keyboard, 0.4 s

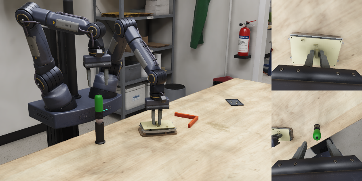R -163 368 1373, 0 100 0, -95 0 -32, 60. L 98 595 1487, 0 100 1, -99 0 -17, 18. Base. Camera 644, 0 28 96, 100 0 0

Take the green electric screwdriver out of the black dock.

R> f15 s1 z4 L> d1 r12 w1 z3
